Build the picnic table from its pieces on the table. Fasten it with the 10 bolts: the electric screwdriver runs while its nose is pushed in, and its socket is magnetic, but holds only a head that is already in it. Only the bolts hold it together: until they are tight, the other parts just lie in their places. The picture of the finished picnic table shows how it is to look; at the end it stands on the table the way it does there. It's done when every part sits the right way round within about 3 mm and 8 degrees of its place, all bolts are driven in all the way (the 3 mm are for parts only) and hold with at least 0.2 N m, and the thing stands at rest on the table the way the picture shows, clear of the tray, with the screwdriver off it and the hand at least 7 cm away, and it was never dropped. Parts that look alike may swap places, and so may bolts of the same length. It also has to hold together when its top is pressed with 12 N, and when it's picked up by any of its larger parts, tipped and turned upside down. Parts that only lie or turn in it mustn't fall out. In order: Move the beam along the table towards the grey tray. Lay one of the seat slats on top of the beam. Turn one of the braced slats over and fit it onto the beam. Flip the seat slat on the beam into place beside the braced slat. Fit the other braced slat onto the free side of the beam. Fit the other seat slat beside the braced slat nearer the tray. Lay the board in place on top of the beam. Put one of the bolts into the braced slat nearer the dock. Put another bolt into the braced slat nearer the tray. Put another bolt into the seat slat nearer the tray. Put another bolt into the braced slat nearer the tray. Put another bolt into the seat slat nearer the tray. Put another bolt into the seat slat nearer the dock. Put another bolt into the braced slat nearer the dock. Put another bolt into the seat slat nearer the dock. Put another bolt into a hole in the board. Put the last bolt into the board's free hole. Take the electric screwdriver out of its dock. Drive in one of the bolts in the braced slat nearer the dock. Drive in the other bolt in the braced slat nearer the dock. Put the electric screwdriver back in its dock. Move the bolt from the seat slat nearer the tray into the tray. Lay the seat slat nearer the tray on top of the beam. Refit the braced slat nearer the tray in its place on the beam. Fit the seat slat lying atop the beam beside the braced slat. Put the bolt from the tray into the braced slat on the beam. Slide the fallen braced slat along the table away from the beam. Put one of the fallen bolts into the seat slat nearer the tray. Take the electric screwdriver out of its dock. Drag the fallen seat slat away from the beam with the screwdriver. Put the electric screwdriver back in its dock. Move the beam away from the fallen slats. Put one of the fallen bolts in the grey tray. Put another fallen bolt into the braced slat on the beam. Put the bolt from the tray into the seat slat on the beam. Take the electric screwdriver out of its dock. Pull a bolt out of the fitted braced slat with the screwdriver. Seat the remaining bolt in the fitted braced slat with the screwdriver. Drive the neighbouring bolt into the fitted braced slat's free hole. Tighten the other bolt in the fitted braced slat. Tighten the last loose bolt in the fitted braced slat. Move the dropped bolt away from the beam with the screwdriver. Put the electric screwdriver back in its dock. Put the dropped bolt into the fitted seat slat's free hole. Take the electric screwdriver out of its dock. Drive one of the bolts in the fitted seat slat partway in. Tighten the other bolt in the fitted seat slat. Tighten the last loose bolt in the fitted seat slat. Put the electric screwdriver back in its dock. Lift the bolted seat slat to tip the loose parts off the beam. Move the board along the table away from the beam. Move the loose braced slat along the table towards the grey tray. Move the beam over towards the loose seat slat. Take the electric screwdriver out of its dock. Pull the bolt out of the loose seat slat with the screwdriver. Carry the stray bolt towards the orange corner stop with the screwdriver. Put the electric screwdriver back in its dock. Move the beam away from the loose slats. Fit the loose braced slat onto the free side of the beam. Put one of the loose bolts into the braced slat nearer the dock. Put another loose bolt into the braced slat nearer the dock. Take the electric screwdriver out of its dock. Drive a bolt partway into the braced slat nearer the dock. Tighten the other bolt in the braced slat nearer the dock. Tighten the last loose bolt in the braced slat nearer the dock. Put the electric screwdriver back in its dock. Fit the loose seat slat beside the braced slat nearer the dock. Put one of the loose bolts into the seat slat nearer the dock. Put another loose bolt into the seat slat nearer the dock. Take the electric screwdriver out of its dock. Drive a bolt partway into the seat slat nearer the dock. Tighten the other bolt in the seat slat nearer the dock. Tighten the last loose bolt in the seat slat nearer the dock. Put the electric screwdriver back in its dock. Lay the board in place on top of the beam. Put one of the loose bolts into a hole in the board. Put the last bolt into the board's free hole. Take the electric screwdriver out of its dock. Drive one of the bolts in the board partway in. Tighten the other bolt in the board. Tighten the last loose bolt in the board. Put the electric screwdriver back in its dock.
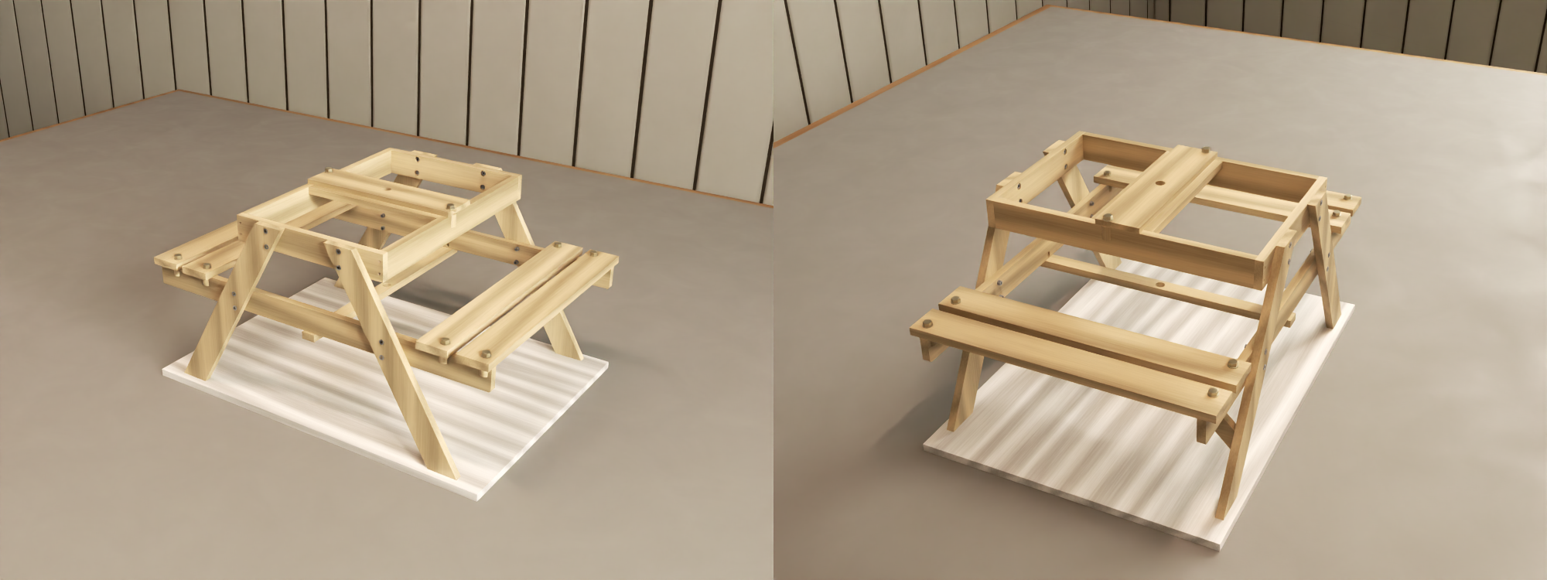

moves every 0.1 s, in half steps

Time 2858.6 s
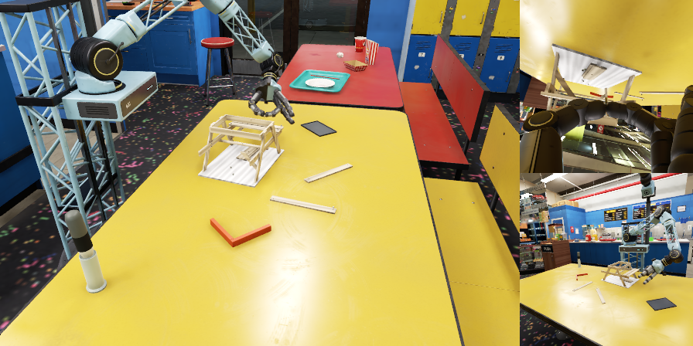C530 R500650647488554416599510492000t500487658i530617664m500510660r470610668e432528691

R410478465462492498500
R409478463463492496500
R412480462464492495500
R426488469469492495500
R444498477475492496500
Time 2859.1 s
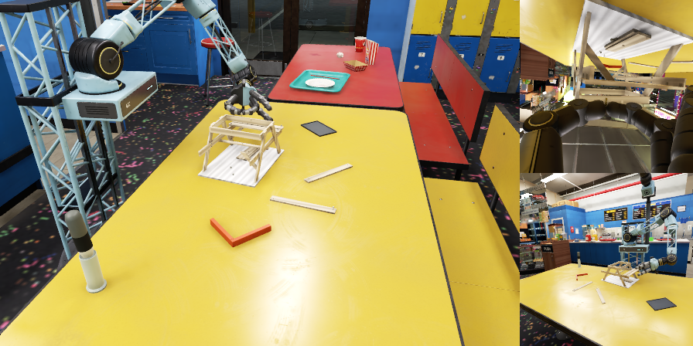C530 R478644637497526403600504498000t500487658i530617664m500510660r470610668e415531705

R462510486484494496500
R479516493492498498500
R492514498
R498510499
hold
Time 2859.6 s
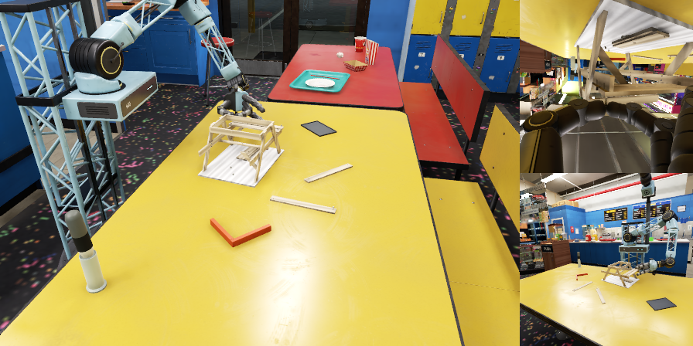C530 R472647635500518402600502500000t500487658i530617664m500510660r470610668e412536710

R500502500
hold
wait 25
Rm500497498
hold
hold
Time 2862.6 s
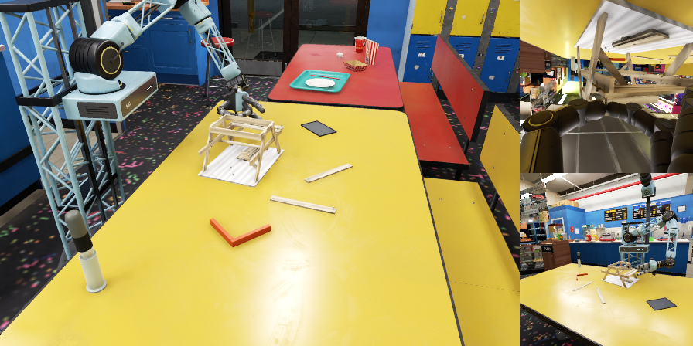C530 R472648635500518402600502500000t500487658i530617664m500510660r470610668e412536710

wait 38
R499502497
R499504497
R498506499
R499506502
R500504500
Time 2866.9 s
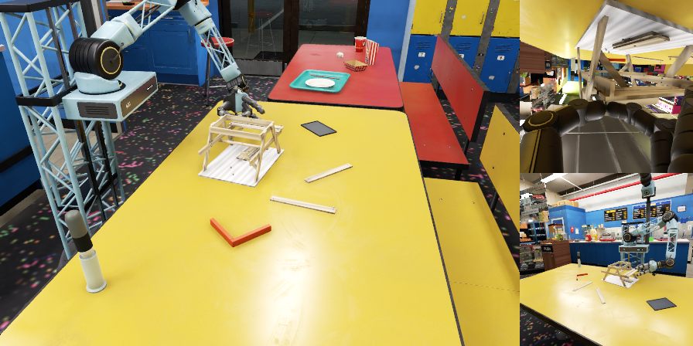C530 R472649635500518402600502500000t500487658i530617664m500510660r470610668e412537710

hold
hold
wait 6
R498502499
R498504499
R500504500
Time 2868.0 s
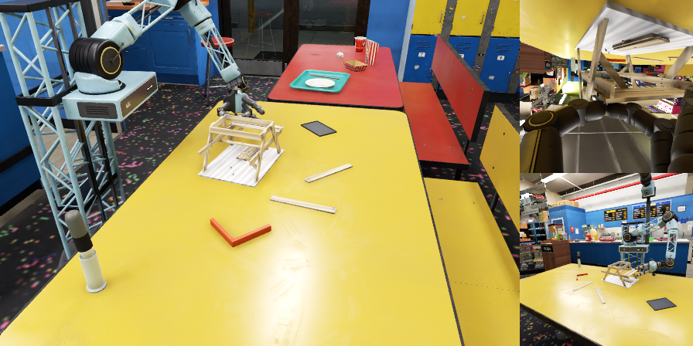C530 R472649635500518402600502500000t500487658i530617664m500510660r470610668e412538710

Rm500498499
hold
hold
hold
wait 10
R498496499
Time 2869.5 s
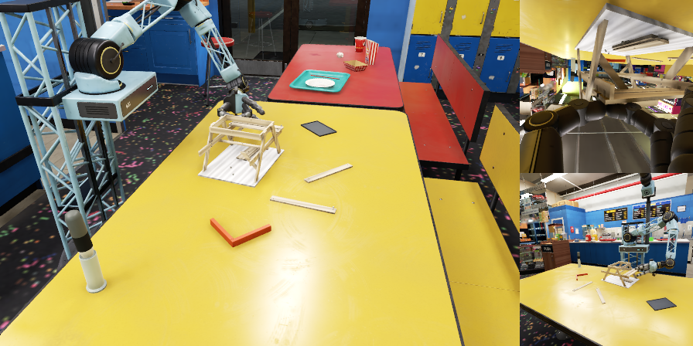C530 R472649635500518402600502500000t500488658i530617664m500509659r470610668e412538710

R498492499
R500490500
R504488502
R513486505504500500500
R528486511509500500500
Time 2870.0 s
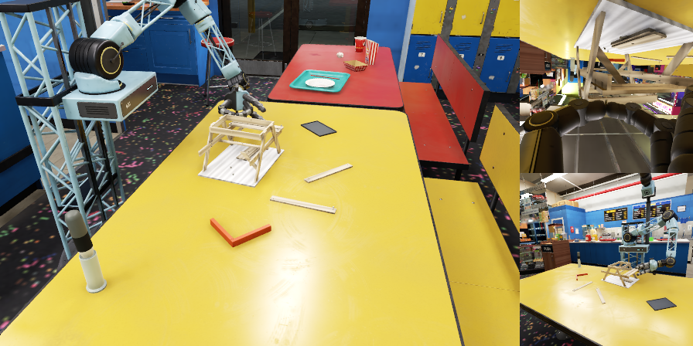C530 R474646636500521402600502500000t500488658i530617664m500509659r470610668e412535709

R545494517516500500500
R560502523523500499500
R572510527529500497500
R579514531531500496500
R583516535533500497500
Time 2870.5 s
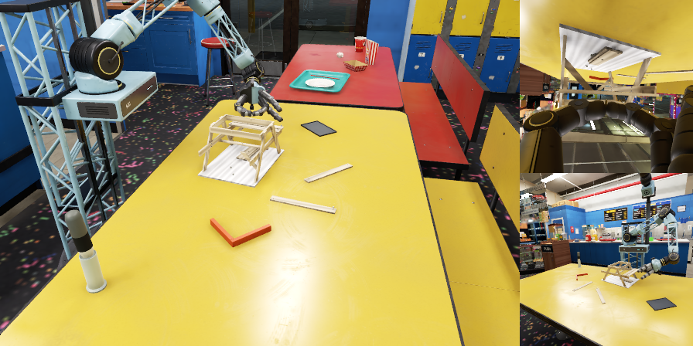C530 R492649644500543410600500500000t500488658i530617664m500509659r470610668e420528701

R587514537533500497500
R586516535533500497500
R584520534533500497500
R583518531535500498500
R584516529535500498500
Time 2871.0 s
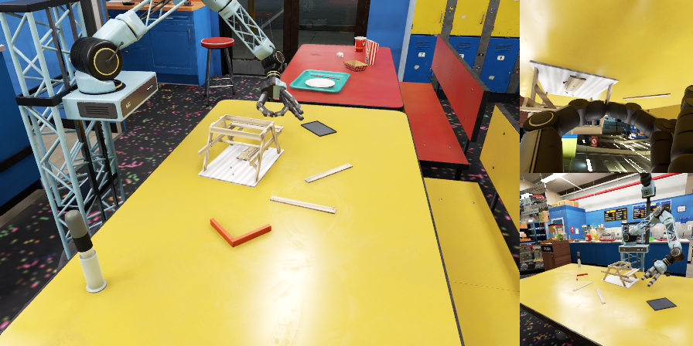C530 R515654654500568426600499499000t500488658i530617664m500509659r470610668e434526688

R582518528534500496500
R582520533534500496500
R580520536535500498500
R583520535535500498500
R585524532534502496500
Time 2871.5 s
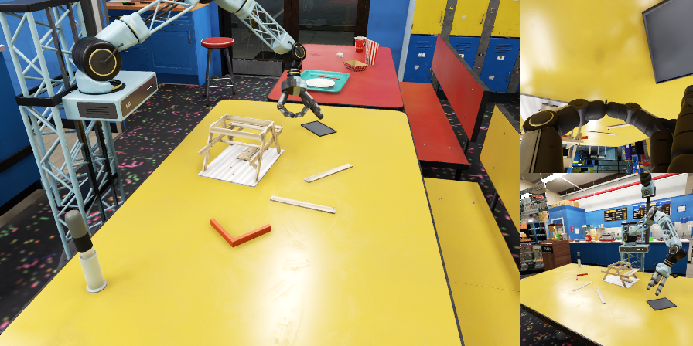C530 R538660664501586450600498498000t500488658i530617664m500509659r470610668e448529674

R585526532534502496500
R584524529536500497500
R581524527533500497500
R574524526531500496500
R563526527527500496500
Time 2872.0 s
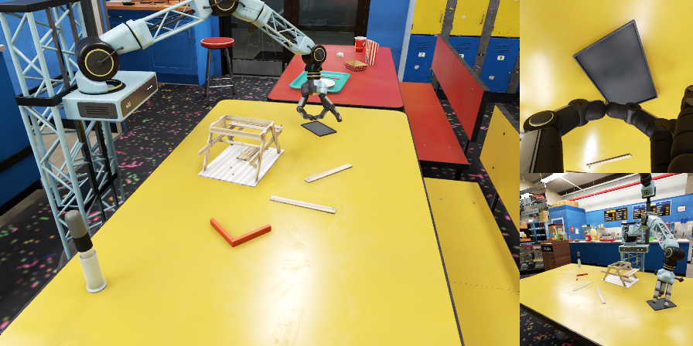C530 R559666672502597476600497496000t500488658i530617664m500509659r470610668e462540659

R544526519520500497500
R525526513513500498500
R511524506507500499500
R503516504
hold
